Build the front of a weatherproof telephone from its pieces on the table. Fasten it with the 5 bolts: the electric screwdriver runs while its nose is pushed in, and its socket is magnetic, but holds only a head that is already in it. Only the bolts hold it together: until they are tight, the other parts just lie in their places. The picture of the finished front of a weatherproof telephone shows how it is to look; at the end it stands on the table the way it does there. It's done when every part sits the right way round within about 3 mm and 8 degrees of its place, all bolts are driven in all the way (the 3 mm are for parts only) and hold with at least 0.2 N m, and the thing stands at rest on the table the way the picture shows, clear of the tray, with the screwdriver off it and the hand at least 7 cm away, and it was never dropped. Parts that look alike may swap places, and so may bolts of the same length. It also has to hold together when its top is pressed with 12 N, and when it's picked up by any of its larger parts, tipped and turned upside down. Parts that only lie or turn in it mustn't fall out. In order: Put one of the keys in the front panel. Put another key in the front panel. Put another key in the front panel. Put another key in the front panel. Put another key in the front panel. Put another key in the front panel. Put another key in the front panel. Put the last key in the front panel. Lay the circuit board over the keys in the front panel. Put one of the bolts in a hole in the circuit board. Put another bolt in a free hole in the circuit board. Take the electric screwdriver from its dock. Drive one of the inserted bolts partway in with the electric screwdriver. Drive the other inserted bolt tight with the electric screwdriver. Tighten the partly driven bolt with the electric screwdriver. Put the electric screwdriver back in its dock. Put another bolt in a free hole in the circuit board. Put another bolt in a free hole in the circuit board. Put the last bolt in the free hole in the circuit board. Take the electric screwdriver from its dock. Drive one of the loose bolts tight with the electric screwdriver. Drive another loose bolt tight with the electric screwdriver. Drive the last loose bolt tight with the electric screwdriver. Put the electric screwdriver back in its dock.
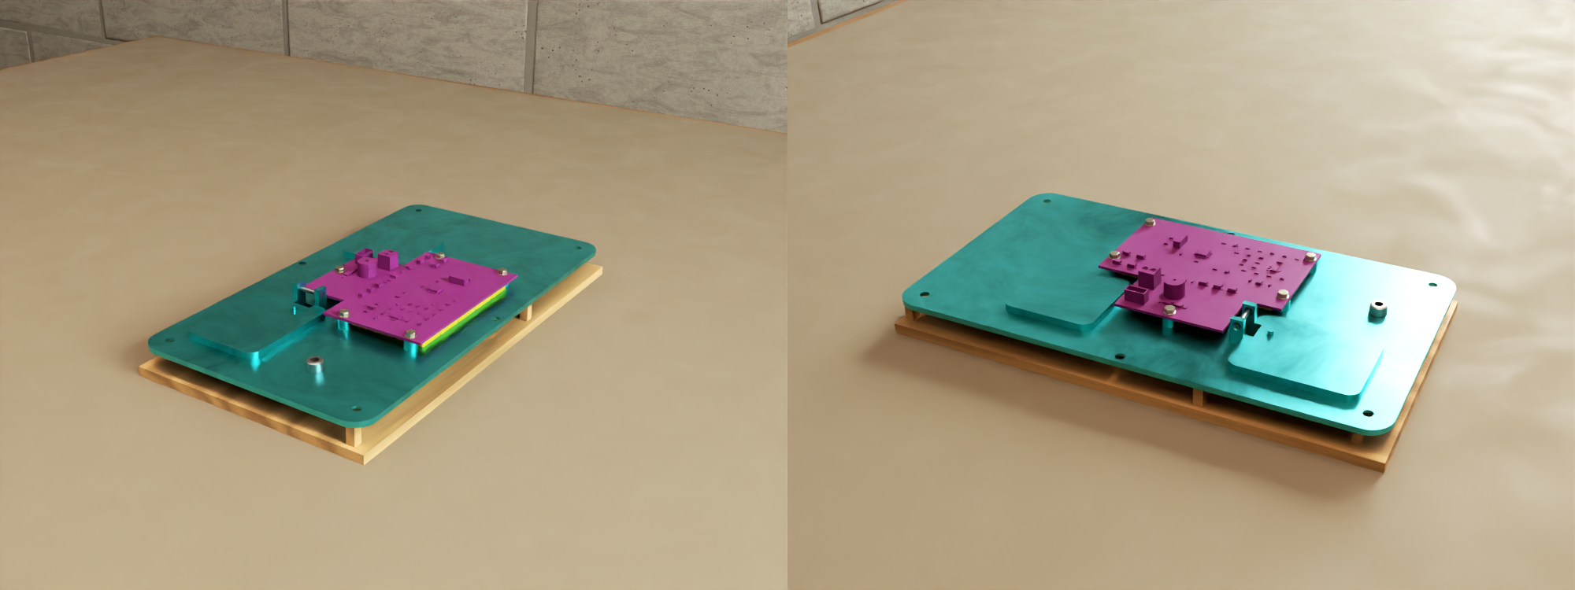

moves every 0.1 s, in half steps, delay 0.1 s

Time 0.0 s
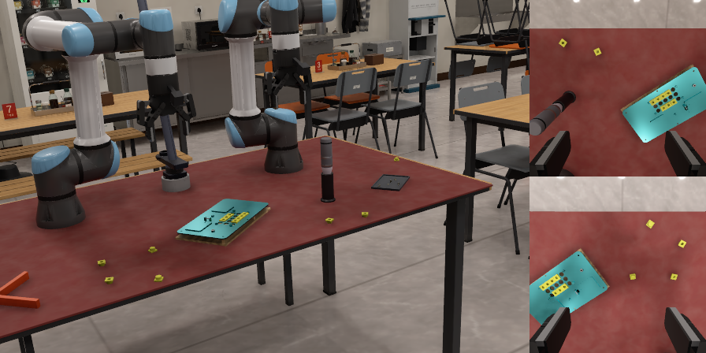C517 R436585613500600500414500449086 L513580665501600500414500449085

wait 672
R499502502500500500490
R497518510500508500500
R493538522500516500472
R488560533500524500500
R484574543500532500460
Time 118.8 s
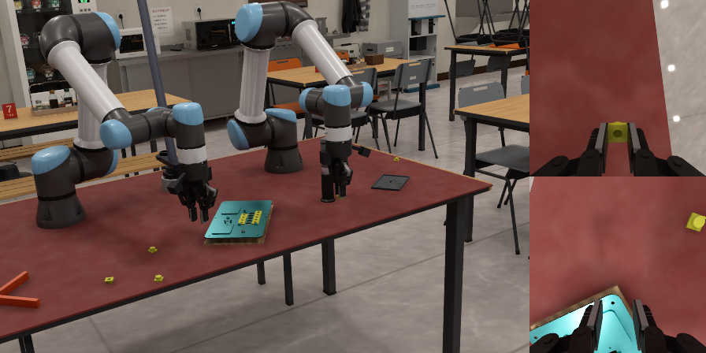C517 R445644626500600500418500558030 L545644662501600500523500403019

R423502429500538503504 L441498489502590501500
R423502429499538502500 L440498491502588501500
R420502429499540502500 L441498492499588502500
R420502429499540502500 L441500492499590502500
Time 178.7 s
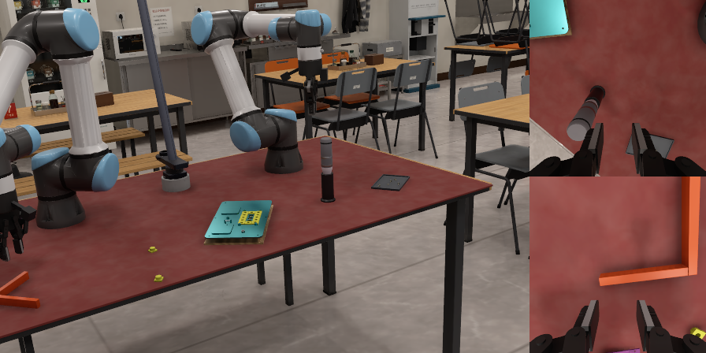C517 R333645586501600500458500409041 L533595723501600499520501598028

R408506443500534503496
R410510444499534502500
R413516446499532502500
R419520451499530502500
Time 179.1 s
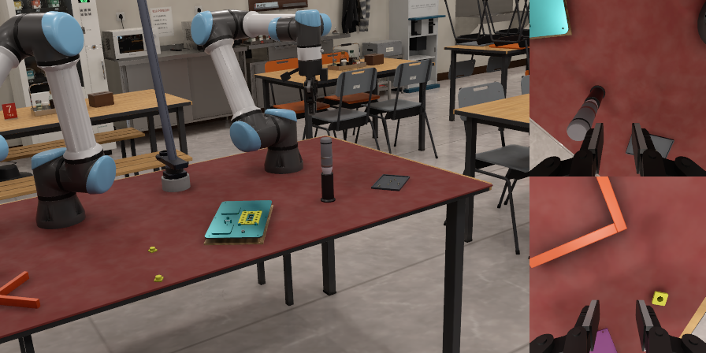C517 R313647574500600501436501423036 L533595723501600499520501598028

R439524465499524502500
R464530478499514502500
R484528491
R495522496497502500500
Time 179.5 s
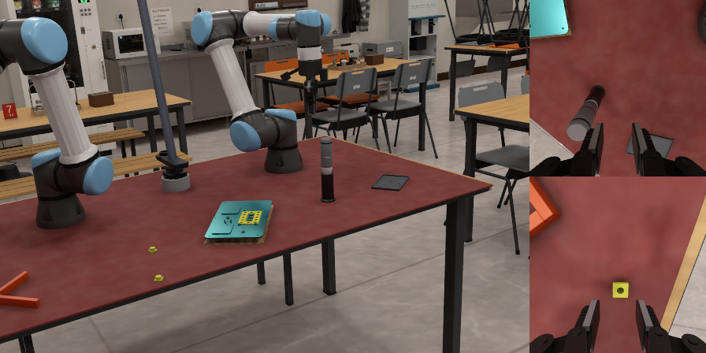C517 R302652567500600501425500433036 L533595723501600499520501598028

R498512499
R500506500
hold
hold
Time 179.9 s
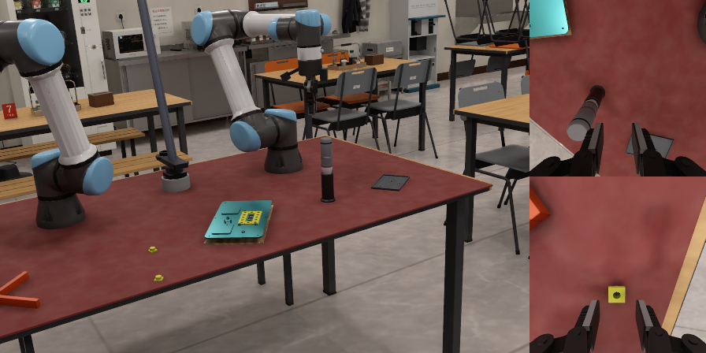C517 R301655567500600500425500434036 L533595723501600499520501598028

hold
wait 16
R500504500502500501496
R501516498
R504526498500498500495
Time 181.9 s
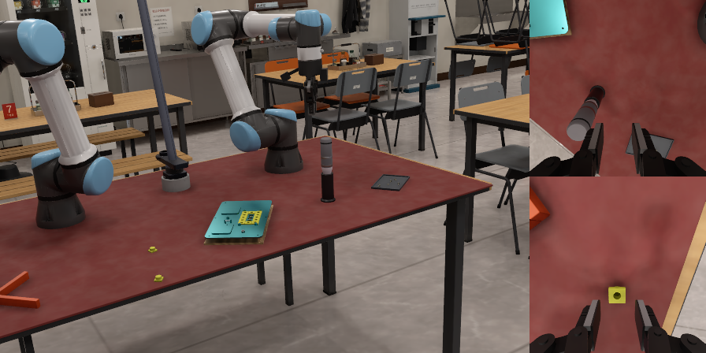C517 R301655567499600500425500434031 L533595723501600499520501598028

R503524500
R501516498500500500500
R501512498
R500508500
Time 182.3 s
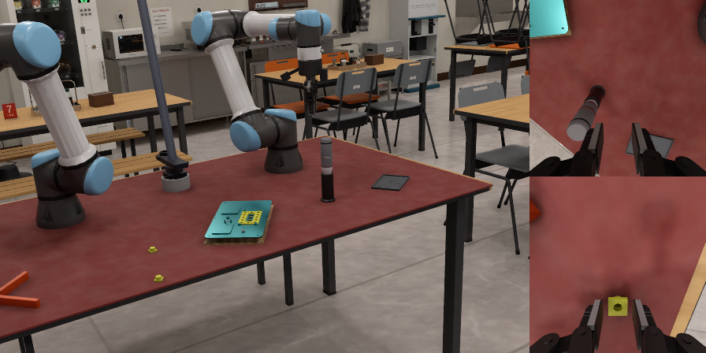C517 R302660567499600501425500433030 L533595723501600499520501598028

hold
hold
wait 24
R500500500500500500484
hold
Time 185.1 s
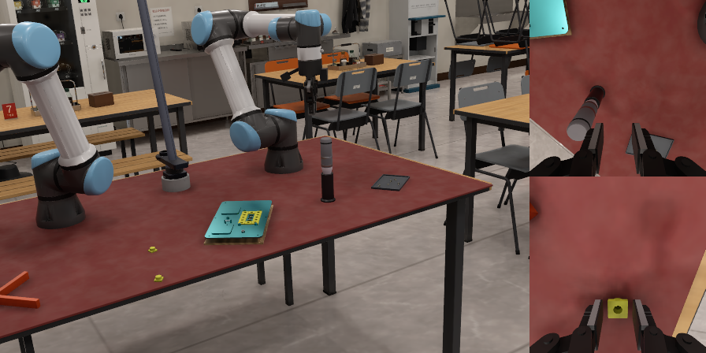C517 R302661567499600500425500433030 L533595723501600499520501598028

hold
hold
R503488500
R506464502500502500493
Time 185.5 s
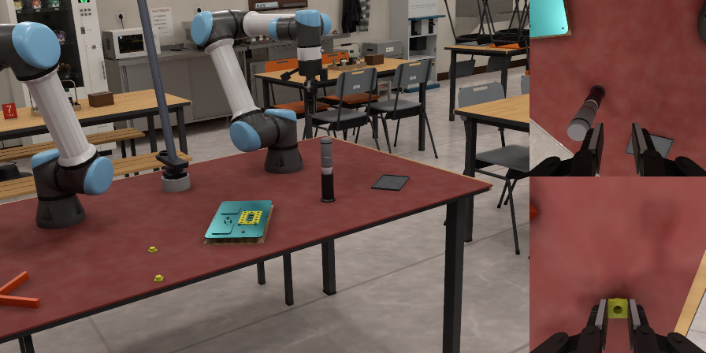C517 R302661567499600500425500433019 L533595723501600499520501598028

R523446509500510500504
R551442525500524500500
R573444536500534500500
R583456543500536500500
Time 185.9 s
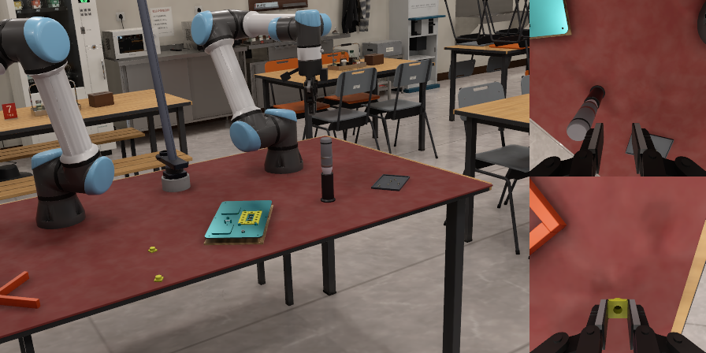C517 R307651569499600500420499440019 L533595723501600499520501598028

R587474547503536500500
R595486550501538498500
R596498548501536498500
R597502546501536498500
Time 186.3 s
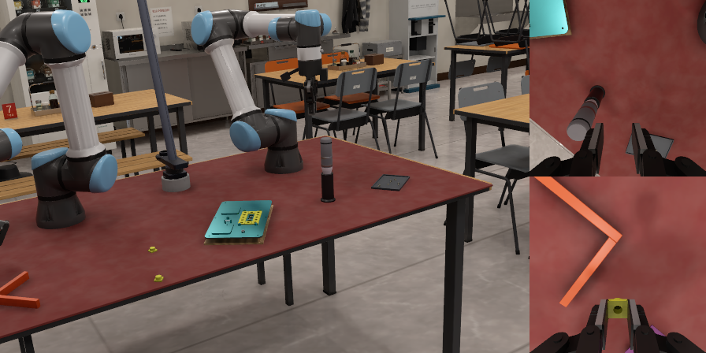C517 R327644579499600500406499465019 L533595723501600499520501598028

R596502548501536498500
R597500551501536498500
R595498550501536498500
R593498548500536497500
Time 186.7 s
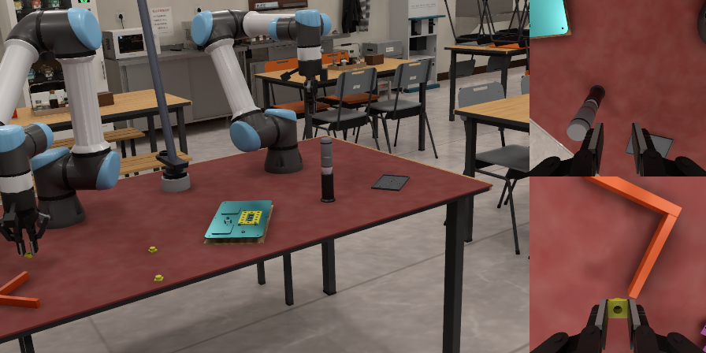C517 R348644590499600500400499492019 L533595723501600499520501598028

R592498547500536497500
R593498546501536498500
R594496544500536500500
R594498544501536498500
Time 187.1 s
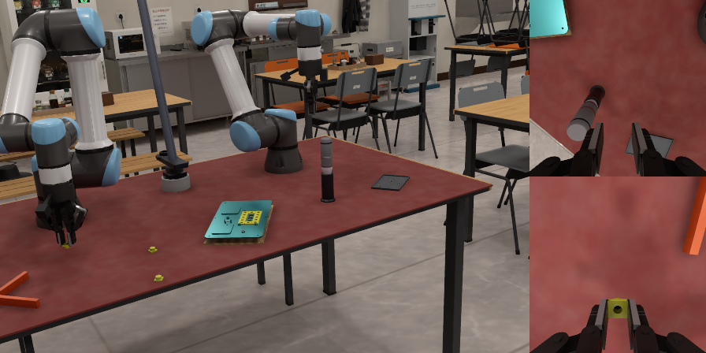C517 R369644601499600500402499520019 L533595723501600499520501598028

R596500545500536497500
R597502544500536497500
R597502544501536498500
R595500547501536498500
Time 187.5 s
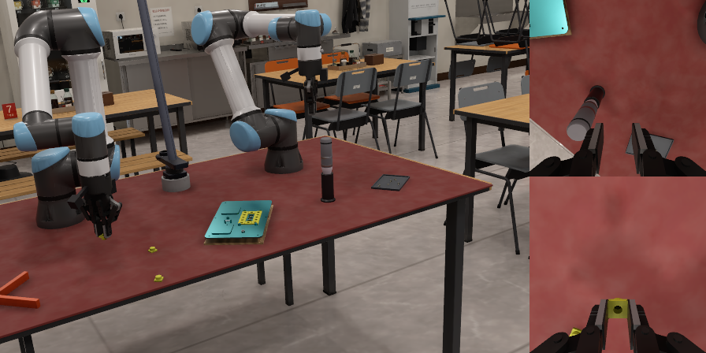C517 R390644610499600499411499546019 L533595723501600499520501598028

R595500550500536497500
R593500548500534497500
R593502548501536498500
R593500548501536498500
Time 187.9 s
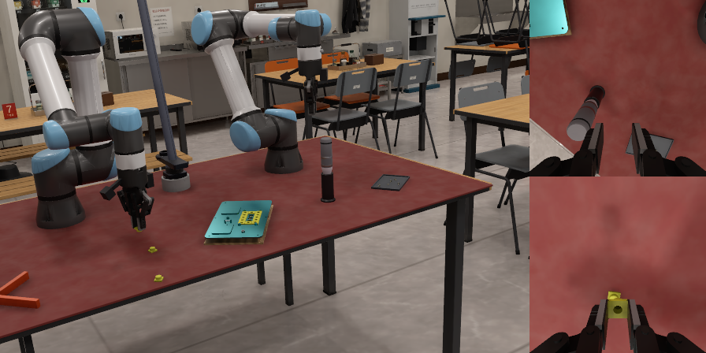C517 R410644621499600499427500568019 L533595723501600499520501598028

R597500551501536498500
R596500548500536497500
R595500547500536497500
R596500548500536497500
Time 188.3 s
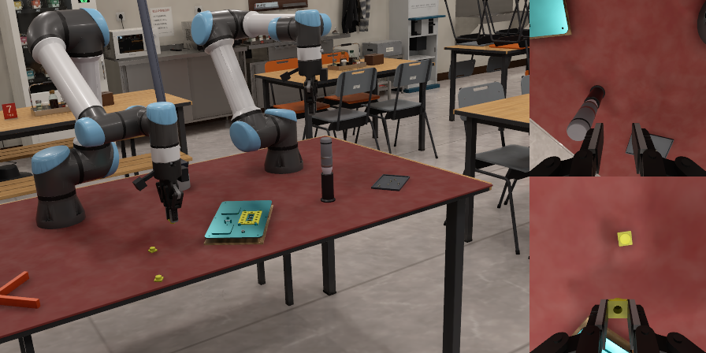C517 R431644632499600499449500586019 L533595723501600499520501598028

R598502549501536498500
R599502548501536498500
R599502548500536497500
R599506548500536497500
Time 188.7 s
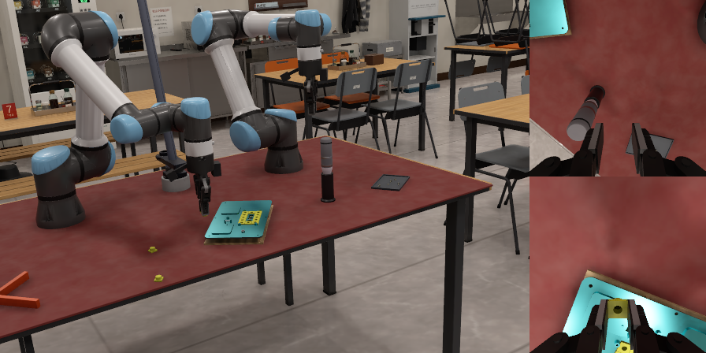C517 R452644643499600499474500597019 L533595723501600499520501598028

R597514546501536498500
R589520541501534498500
R571522532500528497500
R545526520500518497500
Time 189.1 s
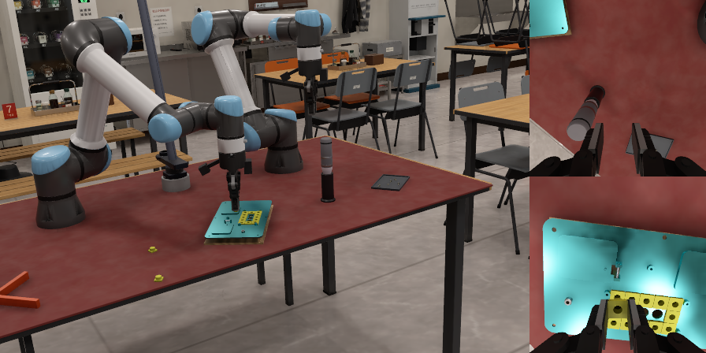C517 R473646653499600500501500600019 L533595723501600499520501598028

R523526509500510497500
R510522503501504498500
R502512501
R500506500
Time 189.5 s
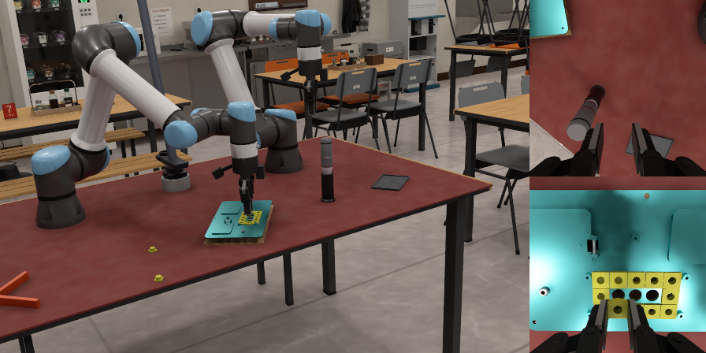C517 R480651656499600500510500599019 L533595723501600499520501598028

hold
hold
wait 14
R500502500
R500508500
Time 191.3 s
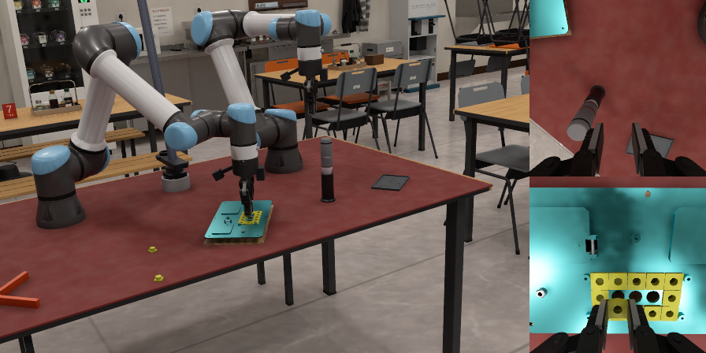C517 R480652656500600500510500599019 L533595723501600499520501598028

R498512499
R498512499
R500510500
R500508500
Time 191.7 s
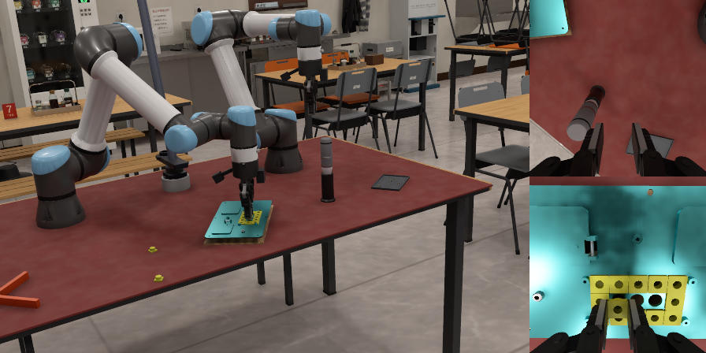C517 R480654656500600500510500599019 L533595723501600499520501598028

R500506500
hold
R500502500
hold
R500504500
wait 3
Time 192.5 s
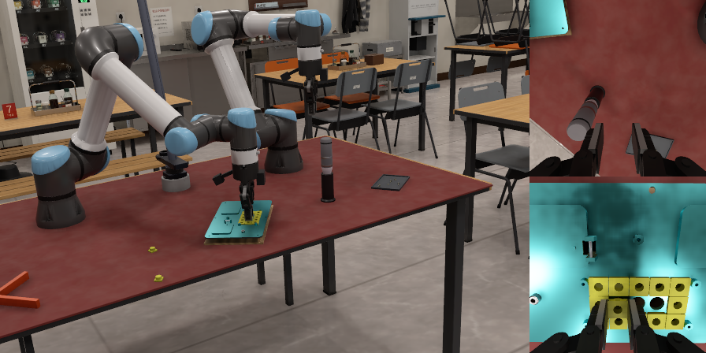C517 R480655656500600500510500599019 L533595723501600499520501598028

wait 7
R499502502
hold
hold
hold
R500500500
hold
hold
hold
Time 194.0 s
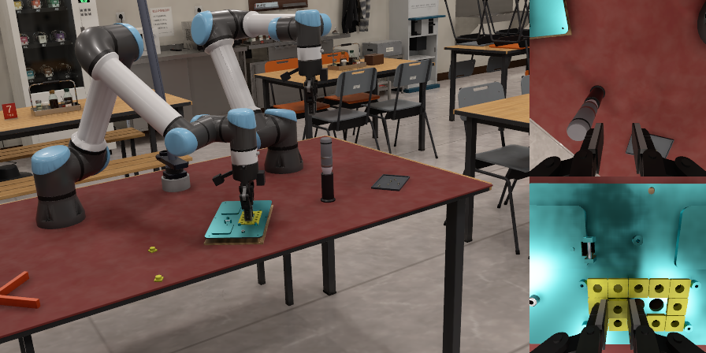C517 R480656656500600500510500599019 L533595723501600499520501598028

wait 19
R500500500500500500515
R500500500500500500504
hold
hold
R498492499
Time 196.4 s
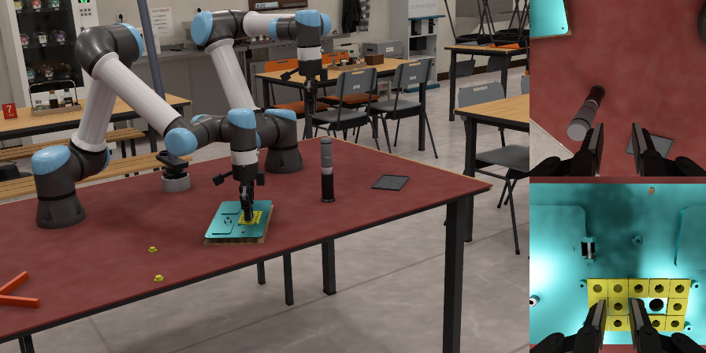C517 R480656656500600500510500599023 L533595723501600499520501598028

R494472495500498500500
R481454489500492500504
R447454474500482500500
R420466461500472500500
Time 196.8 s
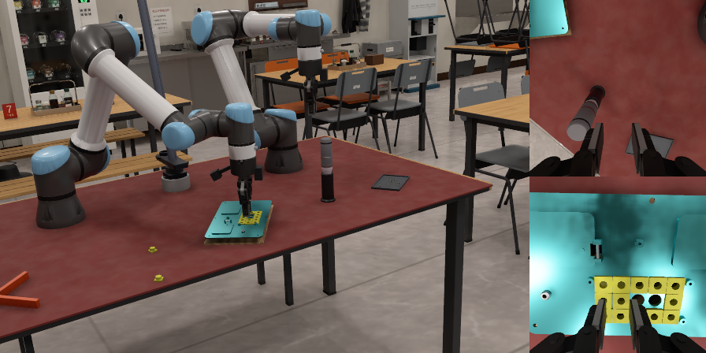C517 R478650655500600500507500600027 L533595723501600499520501598028

R406478456500466500500
R400488454500466500505
R399496451500466500500
R404500452500466503500
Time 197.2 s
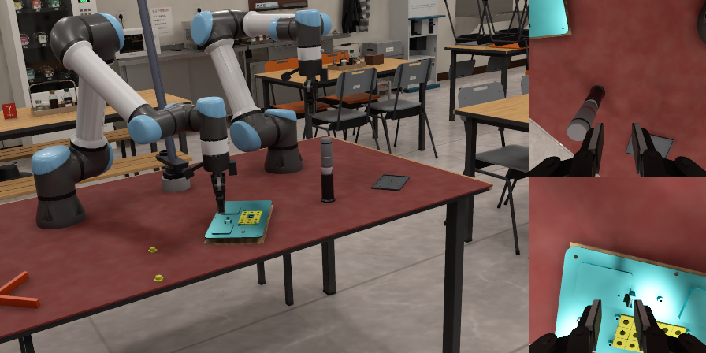C517 R458645646501600500484501599032 L533595723501600499520501598028

R407500452500466503500
R407502454499466502504
R403504454499466502500
R404508455499468502500
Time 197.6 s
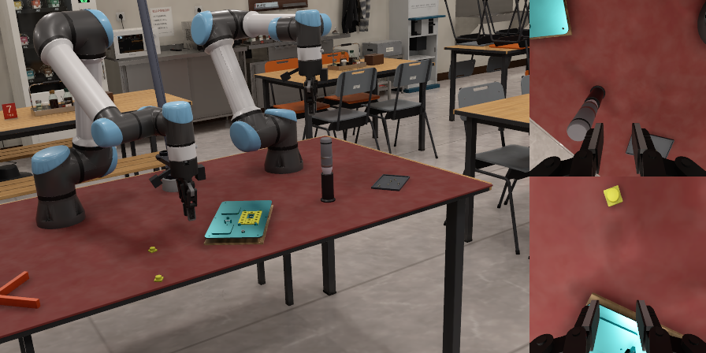C517 R437645635501600500459501591036 L533595723501600499520501598028

R409516458499470502500
R420526464500472503500
R449534475500480503500
R472534487499490502500
